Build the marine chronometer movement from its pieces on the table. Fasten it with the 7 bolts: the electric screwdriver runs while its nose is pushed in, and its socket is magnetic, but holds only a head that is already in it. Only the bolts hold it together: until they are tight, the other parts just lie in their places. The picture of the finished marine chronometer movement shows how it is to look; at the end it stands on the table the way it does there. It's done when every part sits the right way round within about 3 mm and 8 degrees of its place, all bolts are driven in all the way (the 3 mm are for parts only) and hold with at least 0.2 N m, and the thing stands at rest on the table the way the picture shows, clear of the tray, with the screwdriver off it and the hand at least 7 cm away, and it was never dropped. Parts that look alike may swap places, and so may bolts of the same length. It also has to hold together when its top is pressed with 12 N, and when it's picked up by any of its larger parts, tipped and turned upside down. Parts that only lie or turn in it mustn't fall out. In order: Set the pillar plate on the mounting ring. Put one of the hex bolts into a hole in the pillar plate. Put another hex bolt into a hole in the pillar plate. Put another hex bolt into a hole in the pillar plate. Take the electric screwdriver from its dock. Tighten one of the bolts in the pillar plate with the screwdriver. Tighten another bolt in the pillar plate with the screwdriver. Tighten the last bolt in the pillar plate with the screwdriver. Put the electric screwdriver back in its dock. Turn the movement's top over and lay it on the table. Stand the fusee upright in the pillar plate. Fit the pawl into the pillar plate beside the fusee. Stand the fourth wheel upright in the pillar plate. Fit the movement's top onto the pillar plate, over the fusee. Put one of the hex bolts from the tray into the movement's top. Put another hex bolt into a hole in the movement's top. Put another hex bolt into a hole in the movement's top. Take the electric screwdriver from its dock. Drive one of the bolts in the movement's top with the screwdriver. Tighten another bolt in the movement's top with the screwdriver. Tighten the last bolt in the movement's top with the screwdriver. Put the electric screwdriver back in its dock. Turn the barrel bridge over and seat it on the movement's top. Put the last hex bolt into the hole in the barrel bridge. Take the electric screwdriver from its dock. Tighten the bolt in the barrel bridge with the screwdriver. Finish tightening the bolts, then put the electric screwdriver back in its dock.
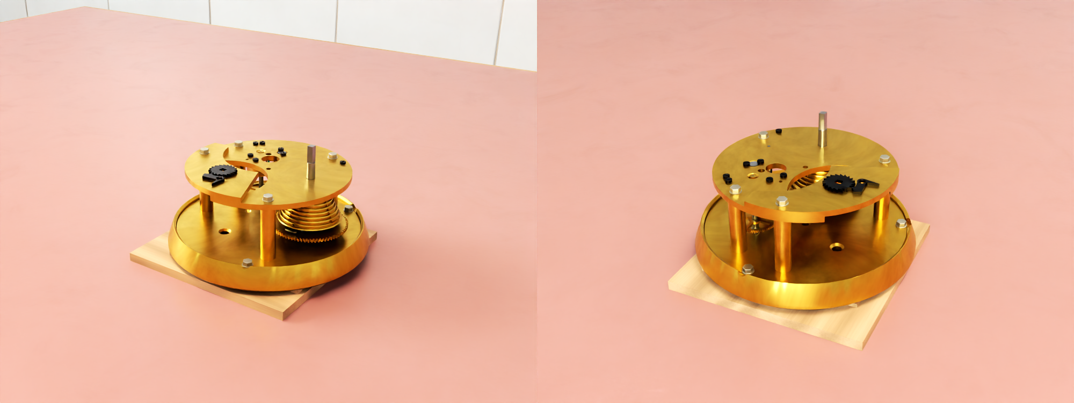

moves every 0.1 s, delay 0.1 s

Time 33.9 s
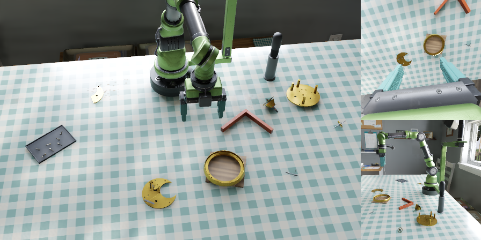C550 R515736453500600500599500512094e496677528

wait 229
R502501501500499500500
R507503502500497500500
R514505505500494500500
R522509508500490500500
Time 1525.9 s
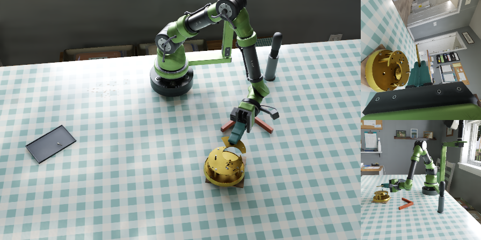C550 R539772455456512411491401491004e537695528

R500507501501506500500
R500511503501509499500
R500514503500510499500
R501516503500510499500
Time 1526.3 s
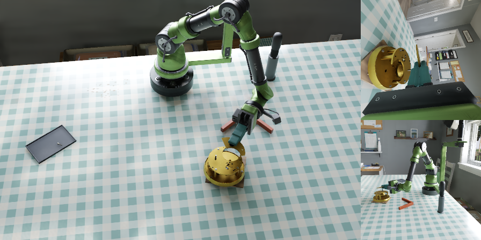C550 R539775456447514416493401488004e541700526

R502516503500509499500
R501515502499506500500
R500512501499503500500
R500508500500501500500
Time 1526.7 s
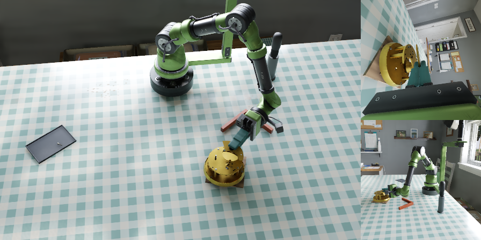C550 R540781457438513423491401490004e545706524

R500504499
hold
R500500500
hold
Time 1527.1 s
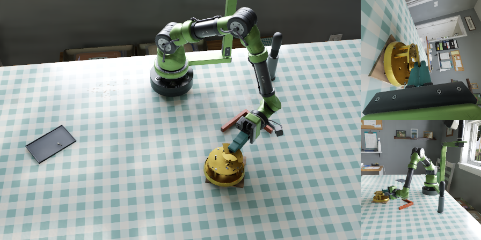C550 R540784457437513423491401490004e546708523

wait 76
R500501500
R500502500
R500504500500500501500
R500505500
R500505500
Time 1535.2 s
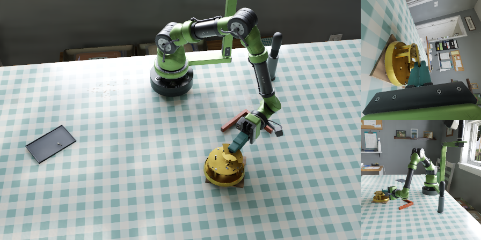C550 R540785457437513423491401490004e547708523

R500504500
R500503500
R500502500
hold
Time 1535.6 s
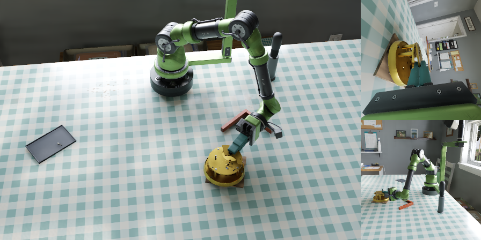C550 R540787457437513423492401490004e548710523

R500501500
hold
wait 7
R499500500500500500509
hold
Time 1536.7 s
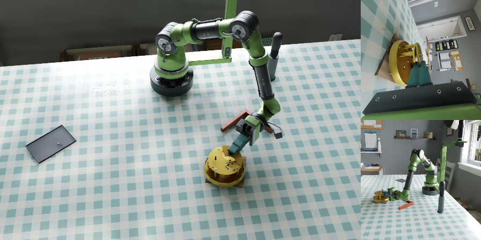C550 R540787457437513423492401490004e548710523

R500500500500500500518
hold
hold
hold
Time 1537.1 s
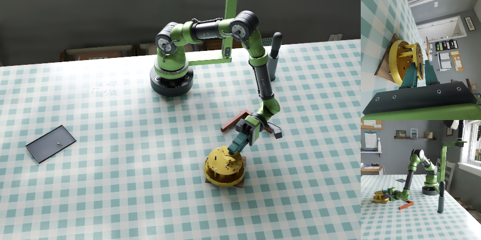C550 R540787457437513423492401490022e548710523

R501500501
R502499502
R503499504e500500500
R505498507
R507497509
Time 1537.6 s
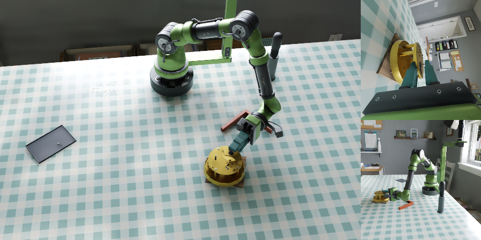C550 R541787458437513423492401490022e548710523

R510496511e502499505
R511494512e499498501
R510493512
R508493510
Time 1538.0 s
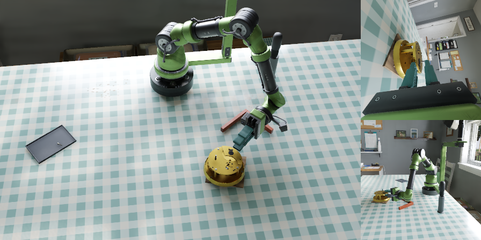C550 R545784463437513423492401490022e548709524

R506494508
R504496504
R502498502
hold
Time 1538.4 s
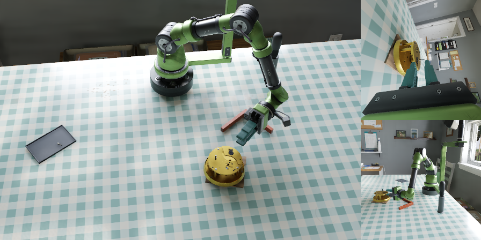C550 R547782466438513423492401490022e548707527

hold
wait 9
R500500500499501499500
R500499500499501497528
R499498499498501493500
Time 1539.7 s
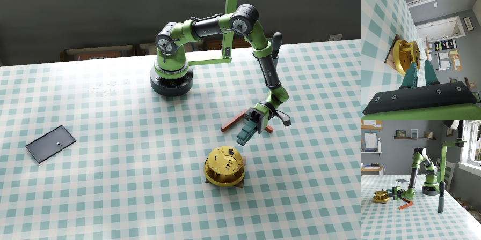C550 R547782466437513423491401491022e548707527

R498497499498501489500e489490493
R498497498497502486500
R499496497497503483500
R498496498497504482500
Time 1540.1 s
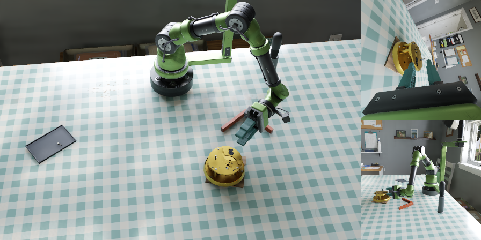C550 R547781465438520424476403494038e544704525

R498496498497505482500
R498497498496505483500
R498498498496506483500
R498498498497506483500
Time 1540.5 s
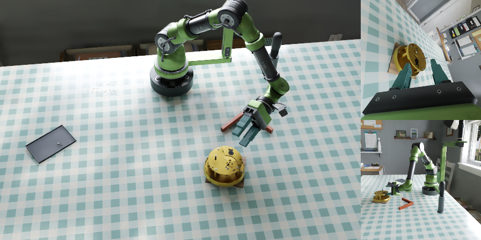C550 R546779464440533427451413502050e537698523

R498497498497506483500
R498498498497507483500
R499498497497508483500
R499498498498508483500
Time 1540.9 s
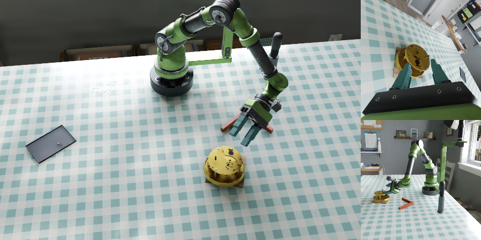C550 R545779463443546431428431513050e529693521

R498498498498508483500
R498499498498509484500e484493495
R498499498498509484500
R499499498498510484500
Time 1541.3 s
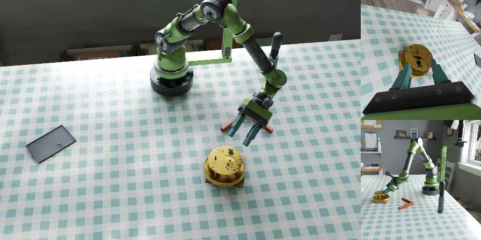C550 R544778463447556436417449523050e524690520

R499499499498510485500
R499499498499511485500
R498499498499511485500
R499499498499511485500
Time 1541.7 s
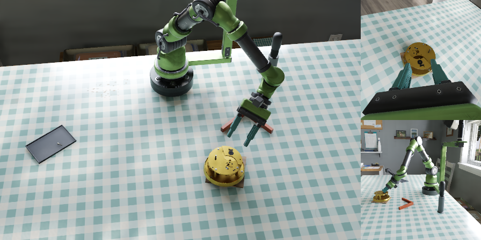C550 R544777462453568443412473540050e517687520

R498500499499512486500
R498499499500512486500
R498499498500512486500
R499499498500513487500
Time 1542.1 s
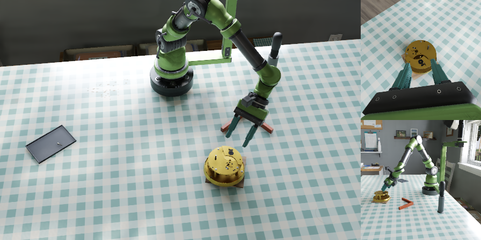C550 R543777461459576450416490554050e513685520

R500499499500513487500
R499500499501513487500
R498501499501514488500
R499500499501514488500
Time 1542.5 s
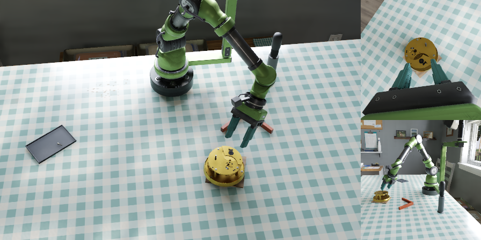C550 R543777461466584457428506569050e509684520

R499500499502514488500
R499500499502515488500
R499500499502515489500
R499500498503515490500
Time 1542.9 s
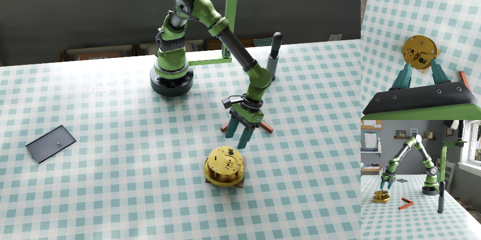C550 R542777460474591467450516585050e505683519

R499500498503515490500
R498501498503515490500
R499501499503516490500
R499501499504516491500
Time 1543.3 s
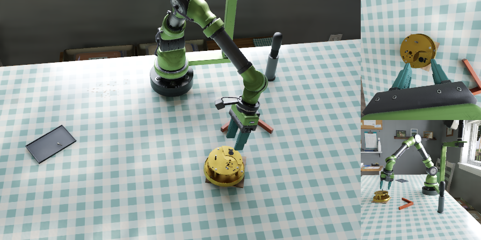C550 R542777459481595476470518594050e503683518

R499501499504516492500
R499501499505516492500
R498502499505516492500
R499502499505516492500
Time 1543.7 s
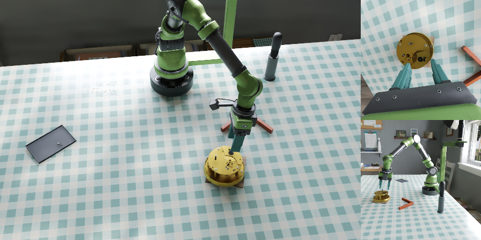C550 R541778459490599487500513599050e499684516

R499502499505516493500
R499502499505515494500
R499503499505513495500
R499502500504510496500e494504493
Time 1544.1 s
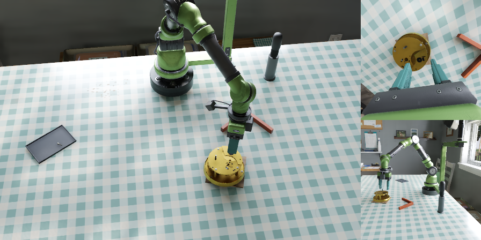C550 R541779459497600495521505598050e498685514

R499502500503507498500
hold
hold
R500499500500500500500
